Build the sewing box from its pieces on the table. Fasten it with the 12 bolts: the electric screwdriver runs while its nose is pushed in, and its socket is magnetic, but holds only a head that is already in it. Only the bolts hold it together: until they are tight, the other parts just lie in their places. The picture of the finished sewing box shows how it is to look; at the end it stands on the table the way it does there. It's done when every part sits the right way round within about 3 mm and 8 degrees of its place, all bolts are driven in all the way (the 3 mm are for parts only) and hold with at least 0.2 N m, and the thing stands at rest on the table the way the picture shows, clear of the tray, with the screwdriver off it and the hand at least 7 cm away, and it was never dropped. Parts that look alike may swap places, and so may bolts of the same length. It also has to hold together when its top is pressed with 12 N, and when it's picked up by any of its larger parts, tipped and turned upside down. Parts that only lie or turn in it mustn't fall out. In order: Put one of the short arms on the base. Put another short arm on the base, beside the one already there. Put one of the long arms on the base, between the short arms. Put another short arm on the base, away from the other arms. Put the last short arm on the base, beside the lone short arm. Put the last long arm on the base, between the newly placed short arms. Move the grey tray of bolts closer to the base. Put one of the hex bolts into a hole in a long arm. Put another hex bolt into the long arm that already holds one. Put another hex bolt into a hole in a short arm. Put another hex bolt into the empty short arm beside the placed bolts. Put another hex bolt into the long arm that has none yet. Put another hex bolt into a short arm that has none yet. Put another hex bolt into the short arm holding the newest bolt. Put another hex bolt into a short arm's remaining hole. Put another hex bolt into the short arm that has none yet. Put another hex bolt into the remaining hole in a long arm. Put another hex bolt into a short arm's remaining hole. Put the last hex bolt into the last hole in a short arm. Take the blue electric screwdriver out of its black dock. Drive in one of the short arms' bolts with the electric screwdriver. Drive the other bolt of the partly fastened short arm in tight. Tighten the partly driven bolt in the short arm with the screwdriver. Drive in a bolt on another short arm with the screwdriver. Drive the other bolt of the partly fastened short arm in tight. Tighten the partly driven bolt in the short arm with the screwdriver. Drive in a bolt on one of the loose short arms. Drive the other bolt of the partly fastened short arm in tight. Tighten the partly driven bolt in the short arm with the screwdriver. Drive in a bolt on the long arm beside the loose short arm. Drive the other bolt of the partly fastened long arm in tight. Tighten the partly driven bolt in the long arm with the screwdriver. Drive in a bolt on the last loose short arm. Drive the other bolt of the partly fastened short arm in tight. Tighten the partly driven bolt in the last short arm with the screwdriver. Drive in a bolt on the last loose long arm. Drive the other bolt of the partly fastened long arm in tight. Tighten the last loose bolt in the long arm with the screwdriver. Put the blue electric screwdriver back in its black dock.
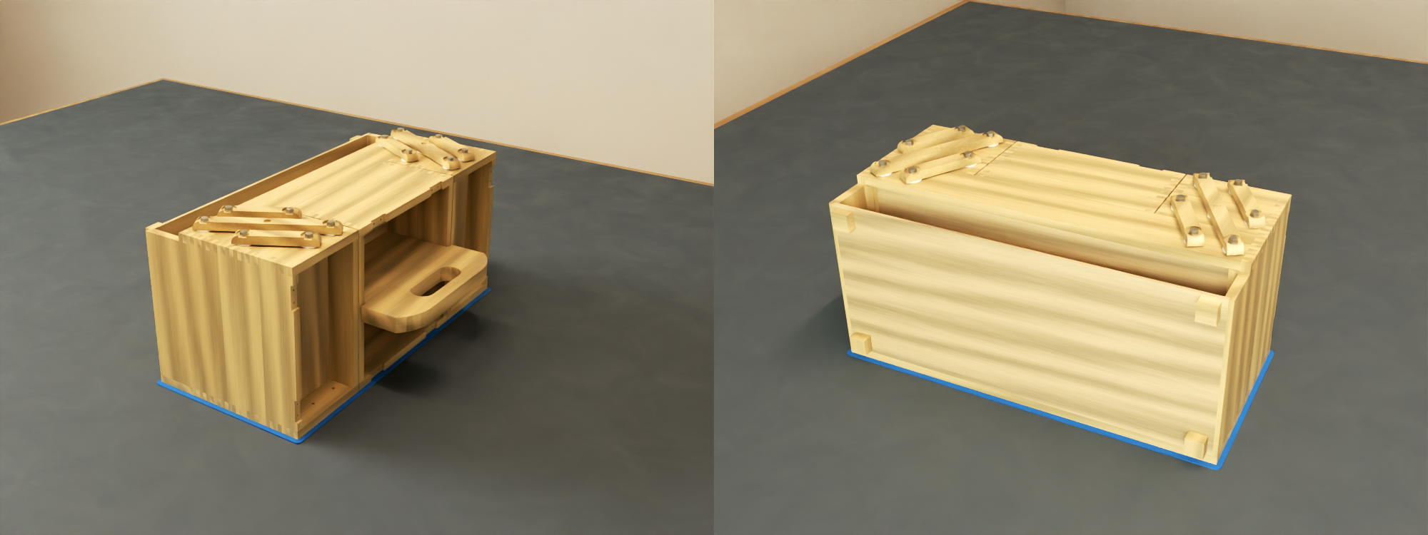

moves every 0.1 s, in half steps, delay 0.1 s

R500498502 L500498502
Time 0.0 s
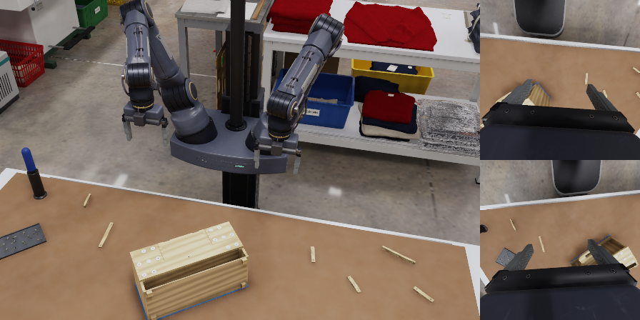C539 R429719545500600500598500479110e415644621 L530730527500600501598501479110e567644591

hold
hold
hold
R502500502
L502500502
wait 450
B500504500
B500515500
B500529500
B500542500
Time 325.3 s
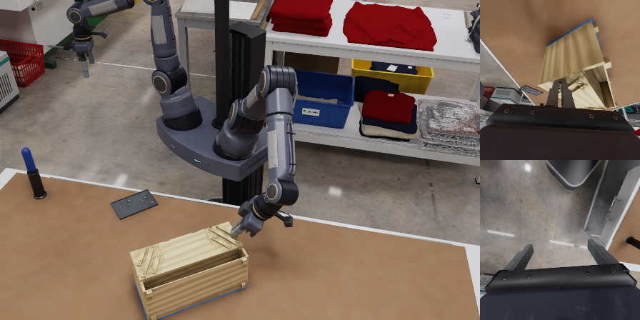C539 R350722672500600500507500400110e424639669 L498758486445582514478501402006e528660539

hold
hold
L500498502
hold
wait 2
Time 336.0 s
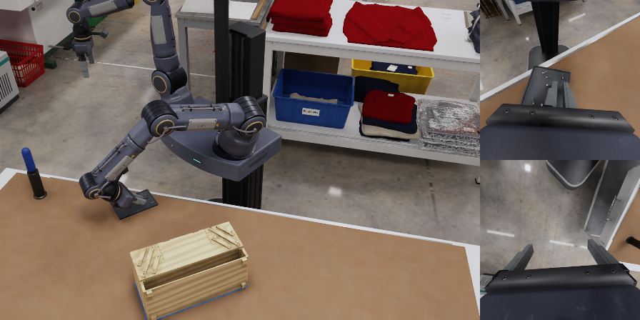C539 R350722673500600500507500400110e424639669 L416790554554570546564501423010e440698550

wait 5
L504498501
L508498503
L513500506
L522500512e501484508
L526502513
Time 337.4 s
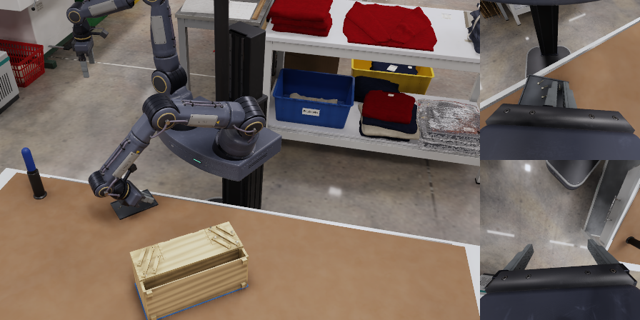C539 R350722673500600500507500400110e424640669 L423792558554571546565500424010e441693551

L506506503
L504504503
L502502502
L500500502
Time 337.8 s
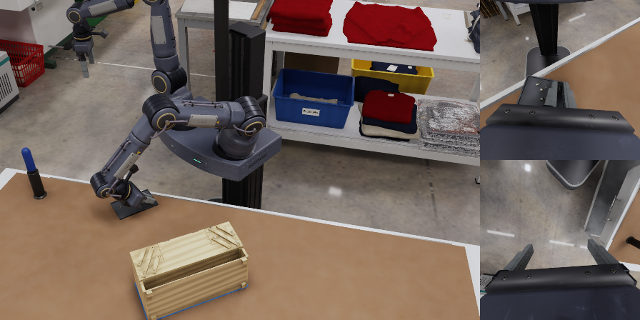C539 R350722673500600500507500400110e424640669 L423793558554570546565501424010e441694551

L500498502
L499500504
L500502502
L500504500
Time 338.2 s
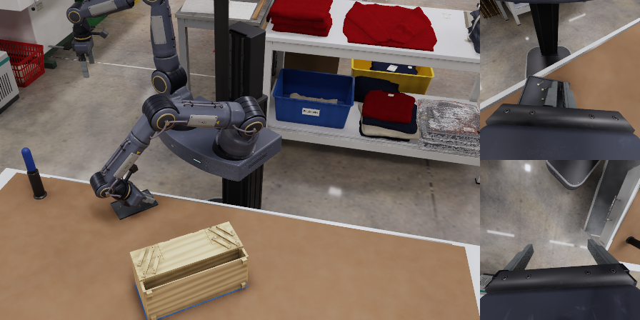C539 R350722673500600500507500400110e424640669 L423793559554570546565501424010e441694551

L502506500
hold
L504502501
L502500500500500500490
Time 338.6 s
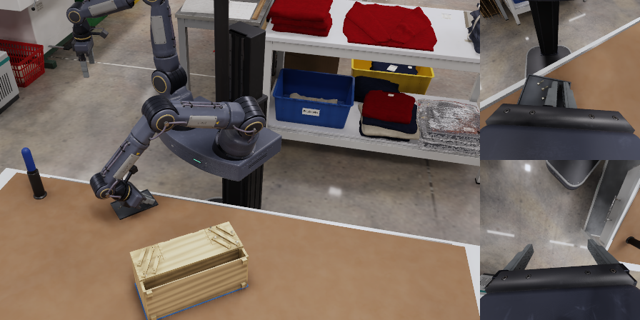C539 R350722673500600500507500400110e424640669 L423794559554570546565501424010e440695551

hold
hold
hold
hold
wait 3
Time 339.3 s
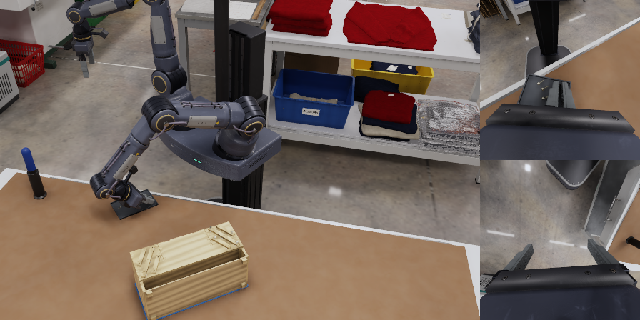C539 R350722673500600500507500400110e424640669 L423794559554570546565500424006e440695551

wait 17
L504494499
L504488499
L503474496497500504500
L504460491495500507500
L508444481490500512500
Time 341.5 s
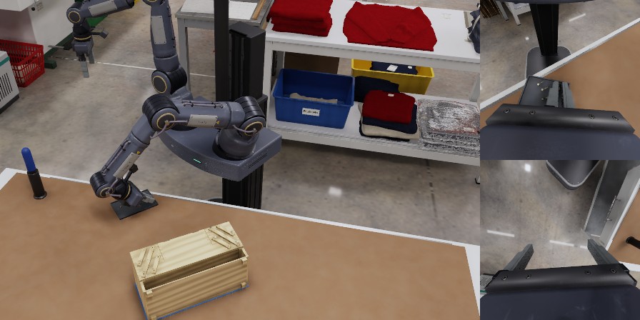C539 R349722673500600500507500400110e424639669 L423791558553572545565501424006e442690551

L510434469487500518500
L512426457482500523500
L514422446477500526500
L513428437477500528500
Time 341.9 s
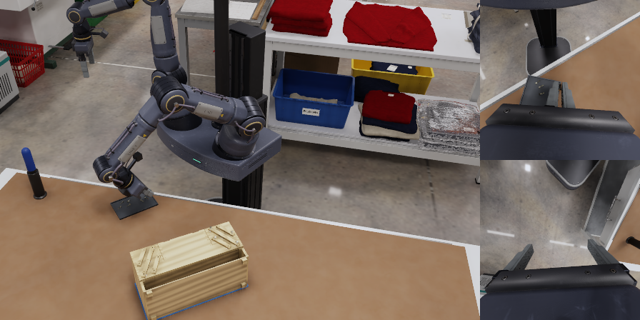C539 R350722673500600500507500400110e424639669 L424779552544581538565501424006e450676552

L515434428476500530500
L516440422474500532500
L519446418474500532500
L520452412474498530500
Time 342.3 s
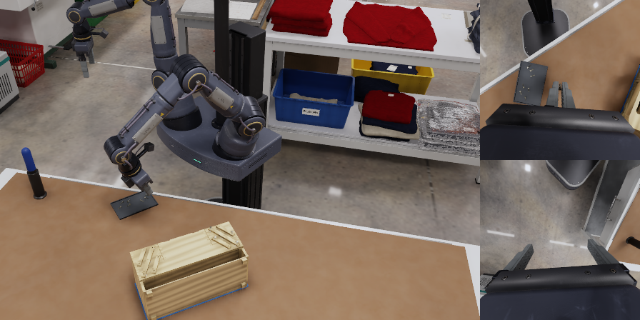C539 R350722673500600500507500400110e424640669 L427763535521596520564502423006e471658554

L521456408476498530500
L523462409476500530500
L525466405474500532500
L526472403474500532500
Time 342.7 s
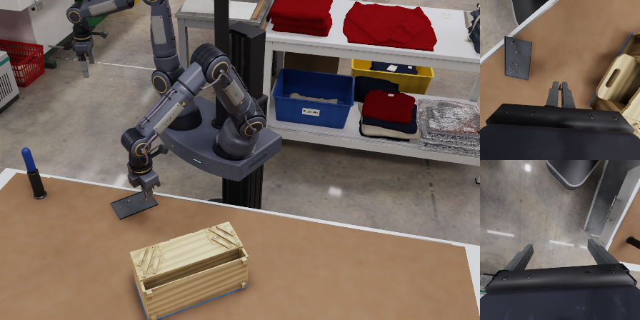C539 R350722673500600500507500400110e424640669 L431755515499600503564503423006e485652553

L526478403474500530500
L528482403474500530500
L527486405474500532500
L525494407476498532500
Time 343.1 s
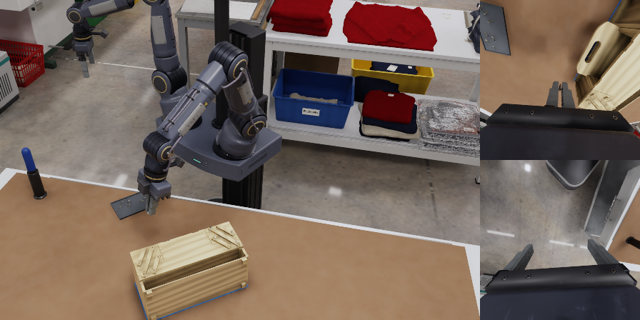C539 R350722672500600500507500400110e424640669 L436750494476596485564504423006e497651550

L522502413477498528500
L520512424479500525500
L516518446484500519500
L510520467490500512500
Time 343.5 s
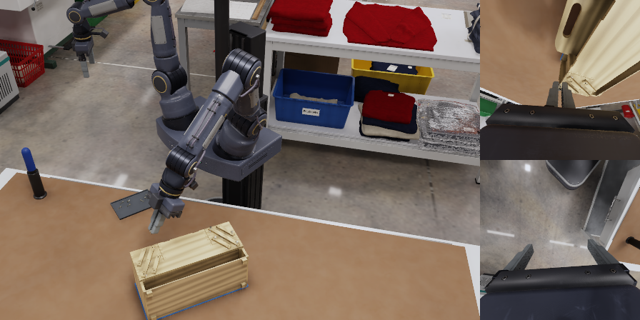C539 R350722672500600500507500400110e424640669 L440752477458586470563504423006e505655543

L505518483495500507500
L501512494
L500506500
hold
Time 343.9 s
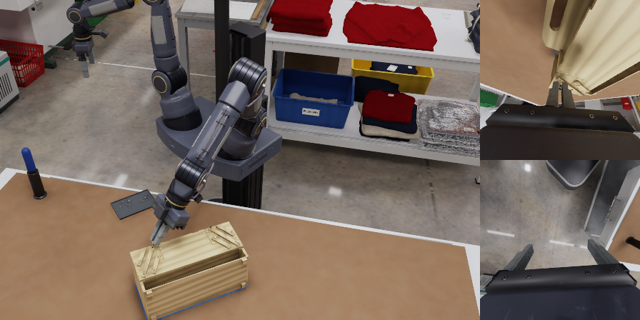C539 R350722672500600500507500400110e424640669 L441755473454583467563504423006e506657540

hold
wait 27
L500500500
L500504500
L500506500
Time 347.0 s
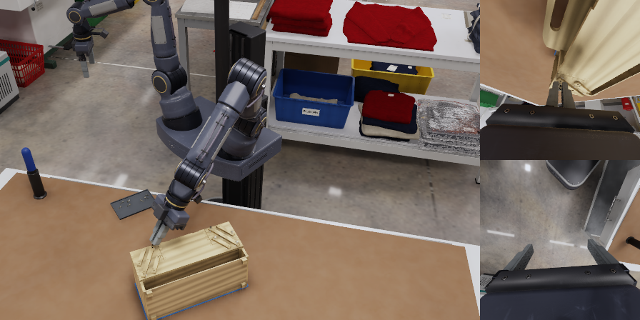C539 R350722672500600500507500400110e424640669 L441756473454583467563504423006e506657539

L500506500
L500506500
L500504500
L502504500
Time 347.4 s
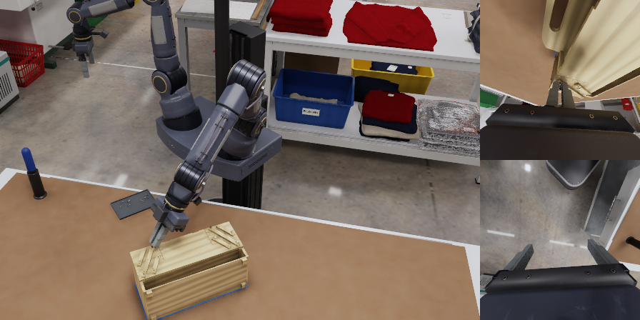C539 R350722672500600500507500400110e424640669 L440757473454583467563505423006e506658538

L502504500
hold
hold
hold
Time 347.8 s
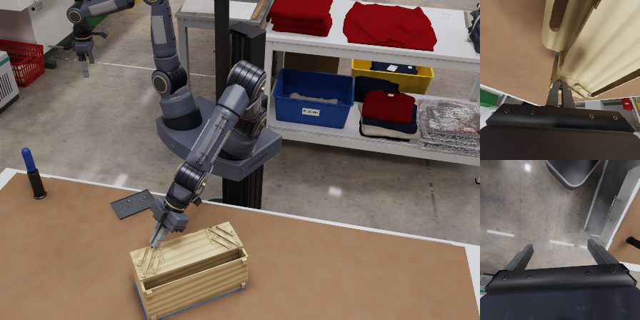C539 R350722673500600500507500400110e424640669 L440757473454583467563505423006e506658538

hold
hold
hold
hold
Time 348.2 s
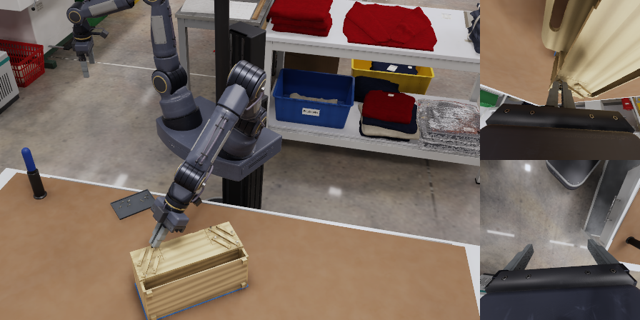C539 R350722673500600500507500400110e424640669 L440757473454583467563505423006e506658538

hold
L504502501
hold
hold
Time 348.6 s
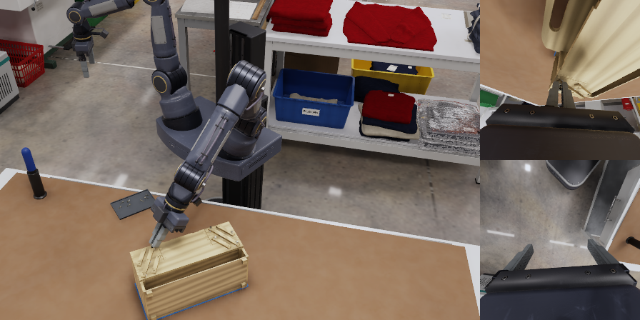C539 R350722672500600500507500400110e424640669 L440757472454583467563505423006e506658538

hold
L506502501
hold
L504504503
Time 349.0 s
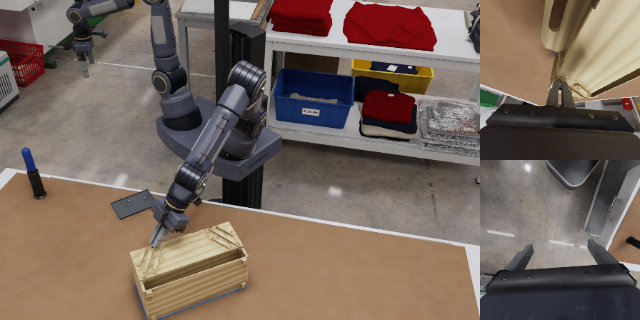C539 R350722672500600500507500400110e424640669 L441757472454583467563505423006e506658538

hold
hold
hold
hold
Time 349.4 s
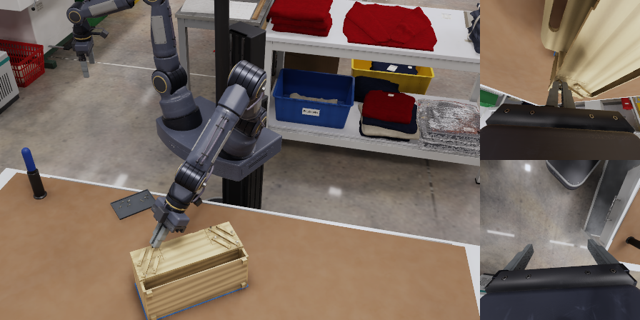C539 R350722672500600500507500400110e424640669 L441757472454582467563504423006e506658538

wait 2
L502502502
L501502504
hold
L503502505
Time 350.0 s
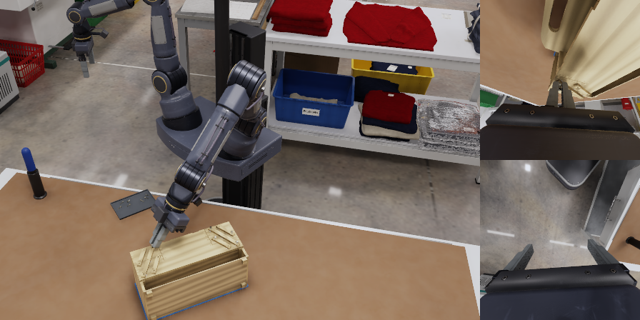C539 R350722672500600500507500400110e424640669 L441758473454583467563504423006e506658538

hold
hold
L502500502
hold
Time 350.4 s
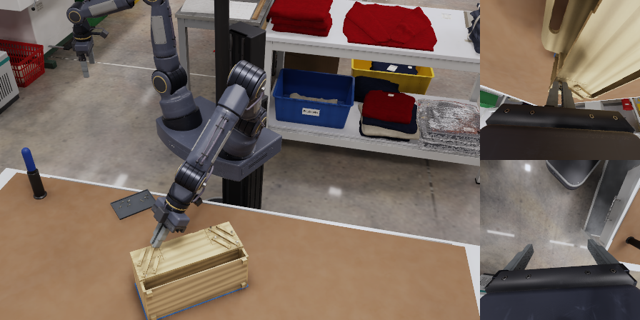C539 R350722672500600500507500400110e424640669 L441758473454583467563505423006e506658538

hold
hold
hold
hold
hold
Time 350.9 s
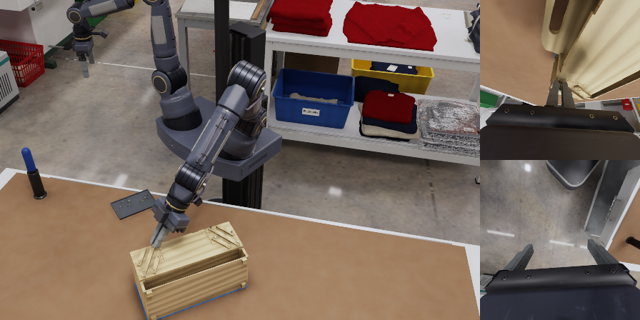C539 R350722672500600500507500400110e424640669 L441758473454583467563505423006e506658538

L500498500
hold
L500500500
hold
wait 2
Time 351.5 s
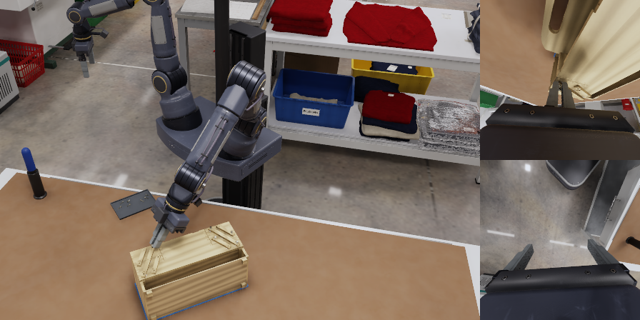C539 R350722672500600500507500400110e424640669 L441758473454583467563505423006e506658538

hold
hold
hold
hold
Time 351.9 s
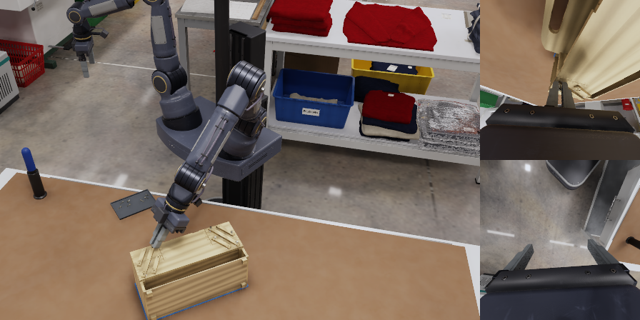C539 R350722672500600500507500400110e424640669 L441758473454583467563505423006e506658538

hold
hold
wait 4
L502498502500500502514
L502498502500500502505
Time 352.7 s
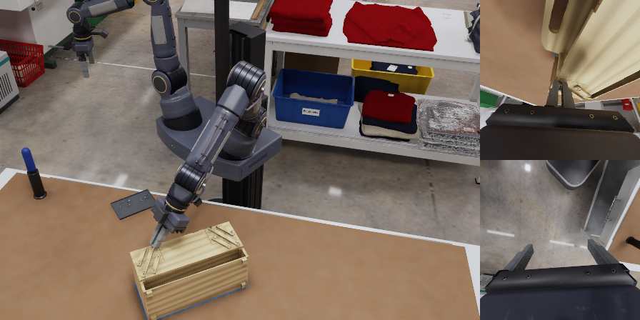C539 R350722672500600500507500400110e424640669 L441758473454583467563505423006e506658538

L502498500500500500500
L500498500
hold
hold
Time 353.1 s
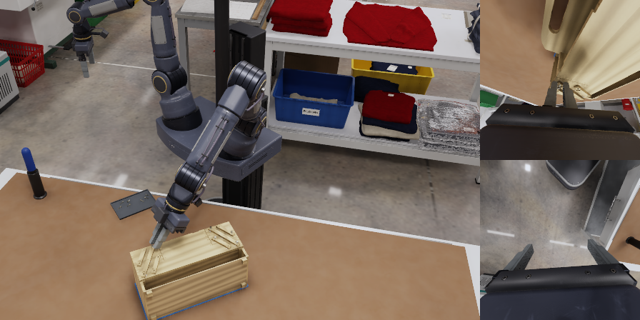C539 R350722672500600500507500400110e424640669 L441758473454583468563505423011e506659538

hold
hold
hold
hold
hold
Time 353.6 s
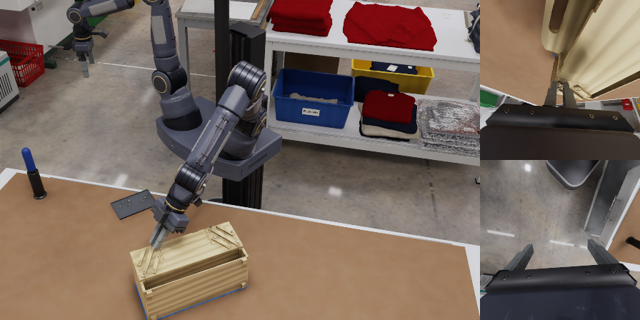C539 R350722672500600500507500400110e424640669 L441758473454583468563505423011e506659538

hold
hold
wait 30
L502496502
L502494500
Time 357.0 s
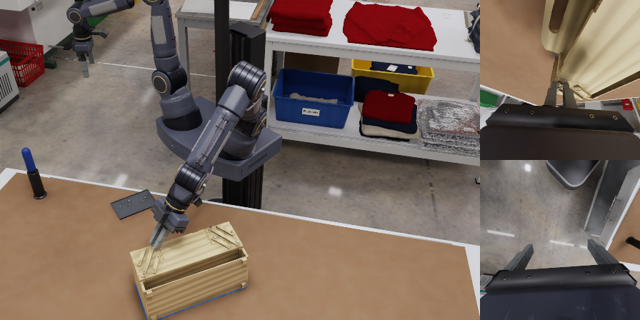C539 R350722672500600500507500400110e424640669 L441758473454583468563505423011e506658538

L499486506502500498500
L494476511505498497503
L485470528509496494500
L475470546516496491500
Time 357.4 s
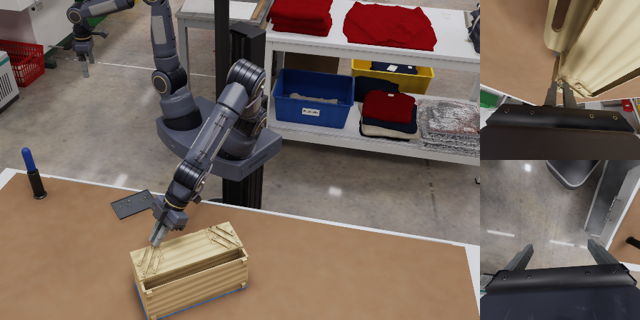C539 R350722672500600500507500400110e424640669 L440755474456584469564506424011e504656541

L464476565525496486500
L455486579530494481496
L452498587532492479500
L451504589535492478500
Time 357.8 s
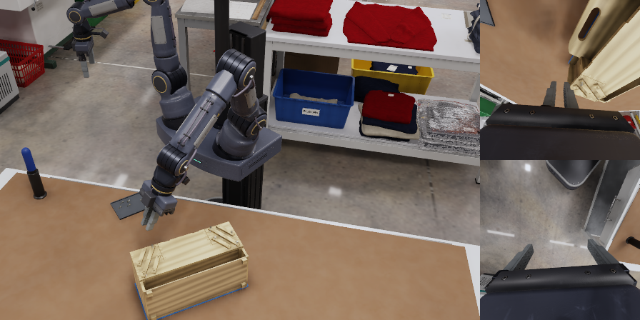C539 R350722672500600500507500400110e424640669 L431751489467593484568512428014e494653547

L451510591535492478500
L451516593533492477500
L451522591533492477500
L454526585531492475500
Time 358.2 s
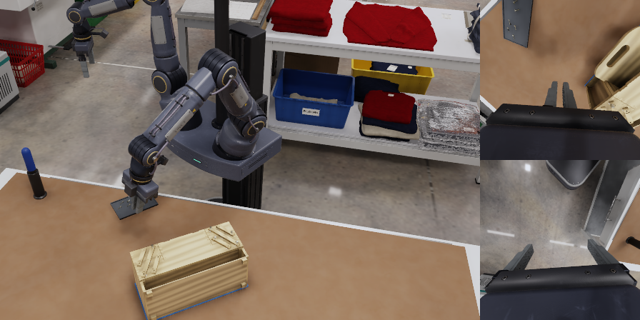C539 R350722672500600500507500400110e424640669 L421754508484598506575517436010e480656549

L459530582531492475500
L459534580531492475500
L459542582531492475500
L459546580529492475500e423562498
